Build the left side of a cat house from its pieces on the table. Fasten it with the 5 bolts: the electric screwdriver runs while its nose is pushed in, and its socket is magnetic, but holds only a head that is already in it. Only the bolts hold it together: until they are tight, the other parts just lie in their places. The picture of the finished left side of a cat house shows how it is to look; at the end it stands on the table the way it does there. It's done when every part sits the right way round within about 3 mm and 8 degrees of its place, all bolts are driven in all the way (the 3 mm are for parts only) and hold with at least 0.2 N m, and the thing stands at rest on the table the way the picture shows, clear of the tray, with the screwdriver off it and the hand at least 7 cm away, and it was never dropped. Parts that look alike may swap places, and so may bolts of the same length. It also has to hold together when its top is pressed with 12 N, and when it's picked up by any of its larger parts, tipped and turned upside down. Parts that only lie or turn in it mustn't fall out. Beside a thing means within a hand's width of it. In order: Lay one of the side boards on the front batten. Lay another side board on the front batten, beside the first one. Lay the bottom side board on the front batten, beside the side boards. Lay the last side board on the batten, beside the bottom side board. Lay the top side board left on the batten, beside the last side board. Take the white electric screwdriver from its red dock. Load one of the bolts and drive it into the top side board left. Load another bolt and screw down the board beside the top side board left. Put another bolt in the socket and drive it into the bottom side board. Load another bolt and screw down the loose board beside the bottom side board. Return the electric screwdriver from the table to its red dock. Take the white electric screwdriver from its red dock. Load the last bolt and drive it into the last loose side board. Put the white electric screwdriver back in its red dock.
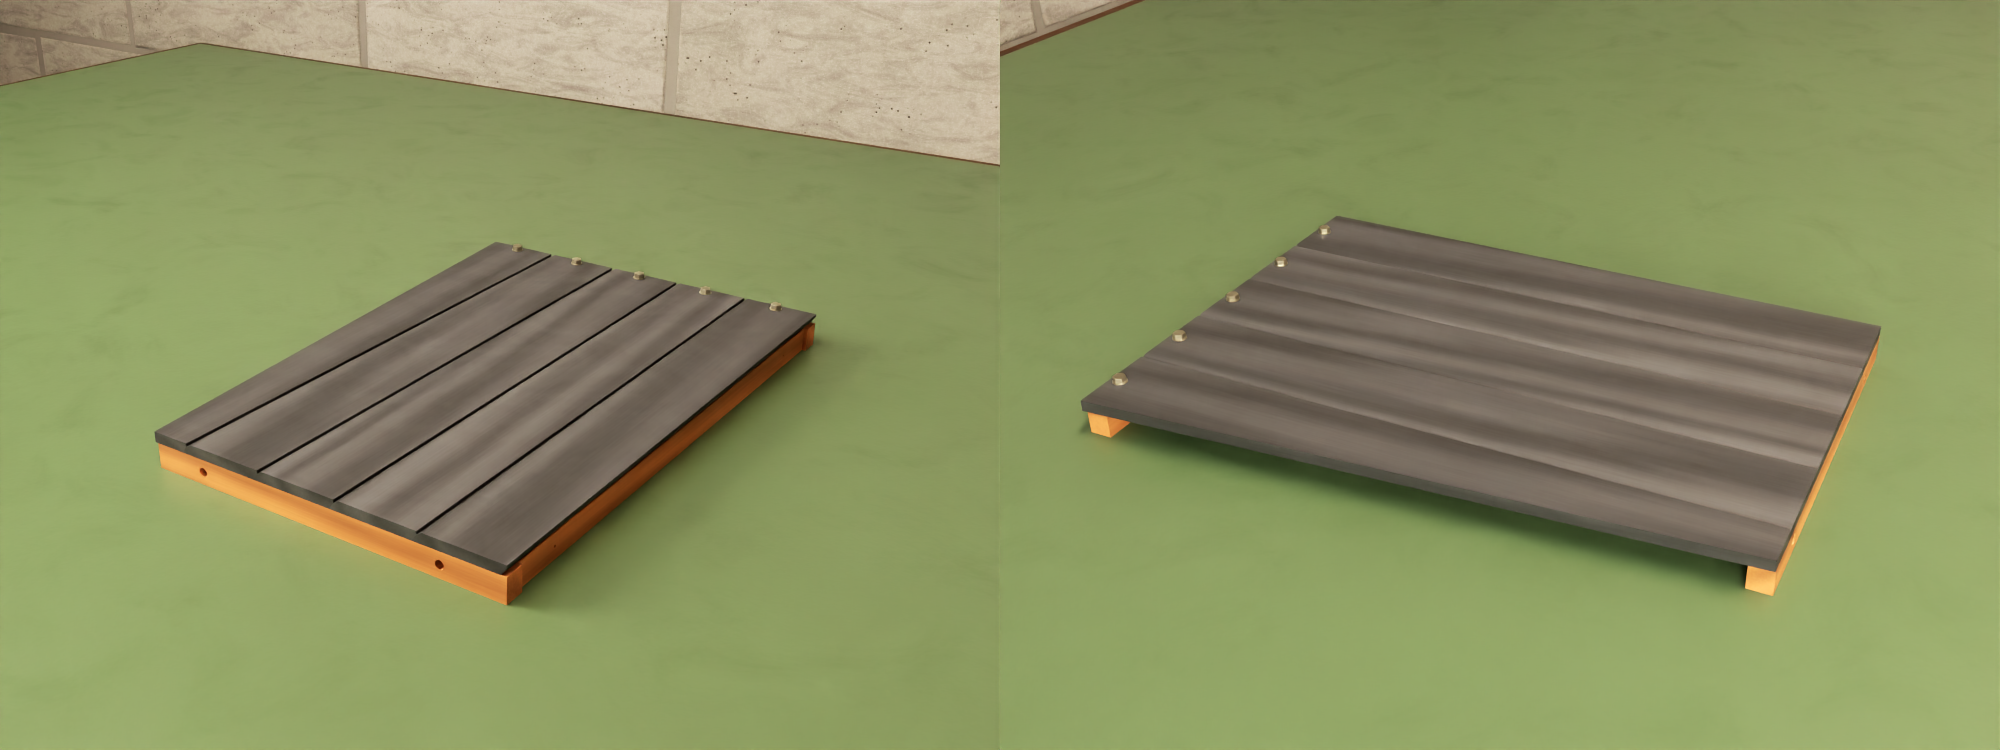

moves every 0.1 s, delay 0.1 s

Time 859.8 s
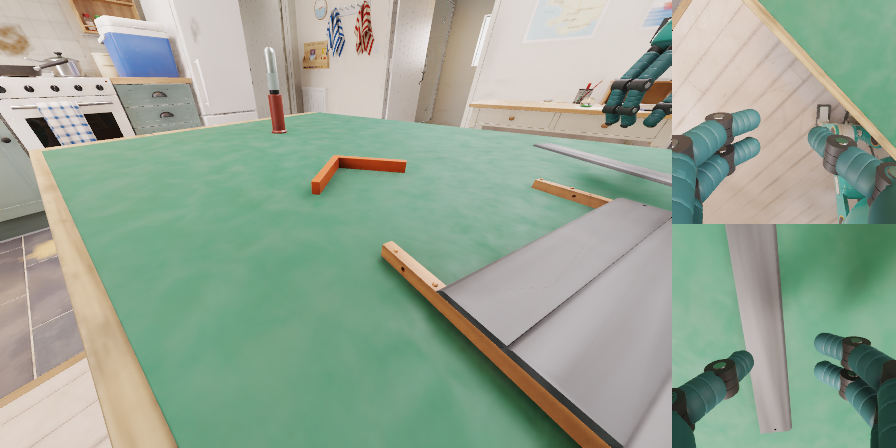C533 R631515355495600500401495489044t500469645i512530647m488530647e621453282 L401470303500600501600500504034t500526645i512475647m488475647e368436240

R500534499 Le500504502
R500520501e500505501
R500515499
hold
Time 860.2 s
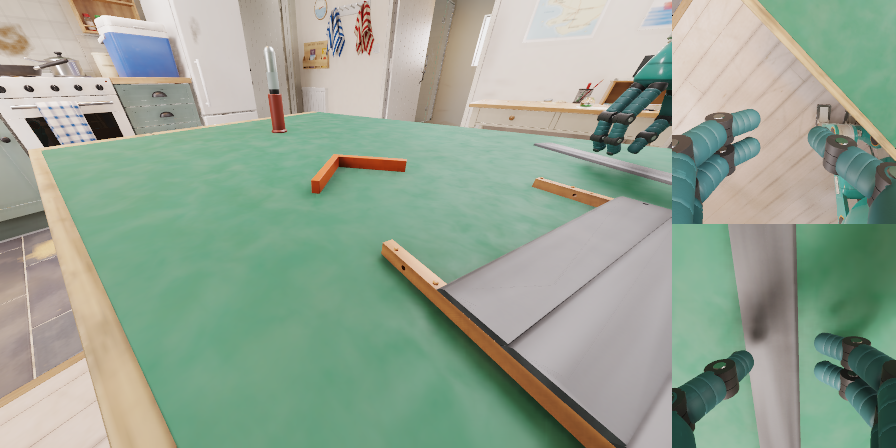C533 R632525356496600500401496488044t500469645i512530647m488530647e621456283 L401470302500600501600500504034t500526645i512475647m488475647e368436240

hold
hold
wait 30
R500502500
R500503500
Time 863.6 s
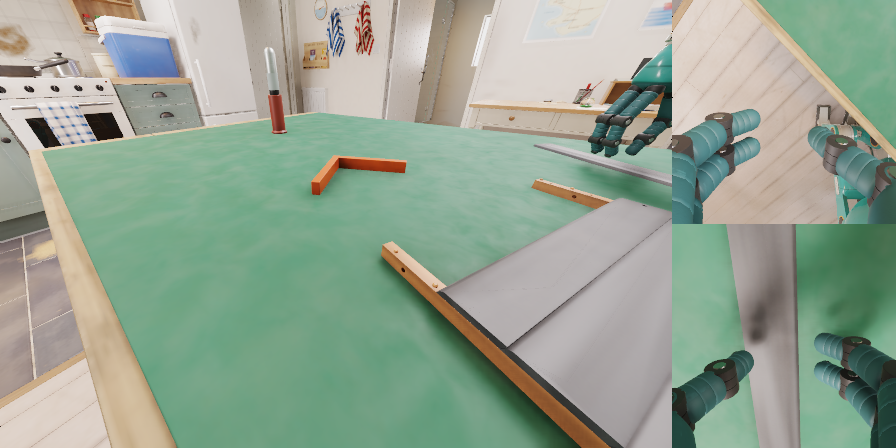C533 R631526355496600500401496488044t500469645i512530647m488530647e621457282 L401470302500600500600500504034t500526645i512475647m488475647e368436240

R500504500
R500505500
R500505499
R500505499
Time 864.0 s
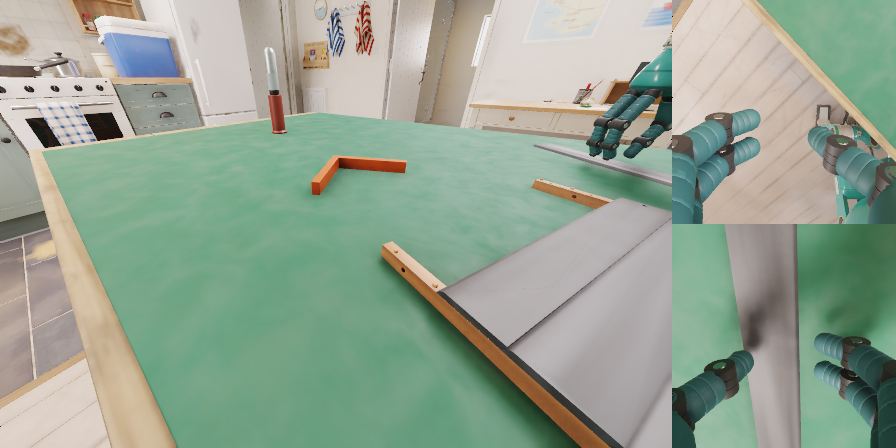C533 R631528355496600500401496488044t500469645i512530647m488530647e621458282 L401470302500600500600500504034t500526645i512475647m488475647e368436240

R500505500
R500506500
R500505500
R500505500
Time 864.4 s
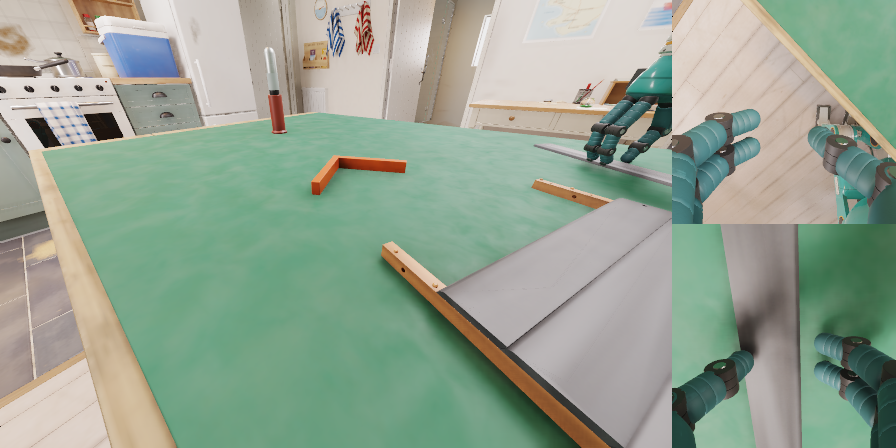C533 R632530355496600500401496488044t500469645i512530647m488530647e621459283 L401470302500600500600500504034t500526645i512475647m488475647e368436240

R500500500
hold
hold
hold
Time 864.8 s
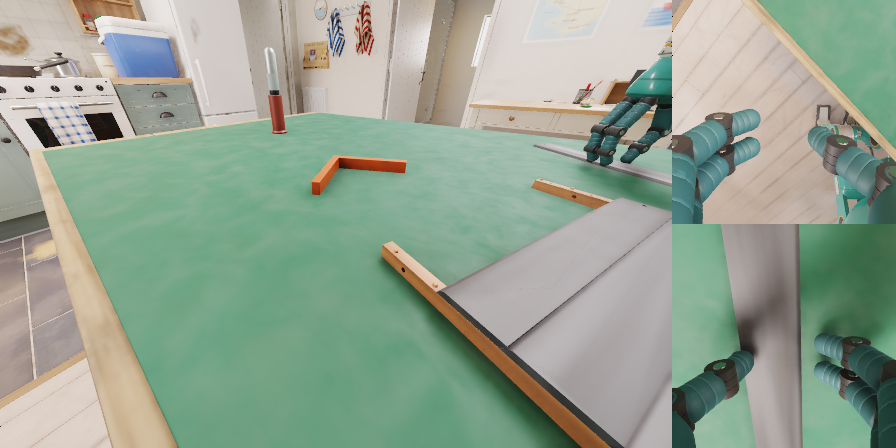C533 R632530355496600500401496488044t500469645i512530647m488530647e621459283 L401470302500600500600500504034t500526645i512475647m488475647e368436240

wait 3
Rt500499501
hold
R500502500
R501504500
R502504501
R502504501
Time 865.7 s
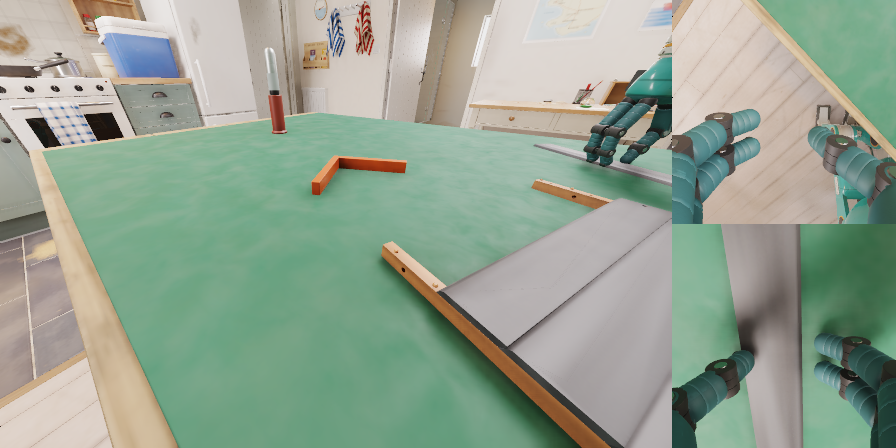C533 R632530355496600500401496488043t500470646i512530647m488530647e621459283 L401470302500600500600500504034t500526645i512475647m488475647e368436240

R503504501
R503504500
R503504500
R503504500t500500501
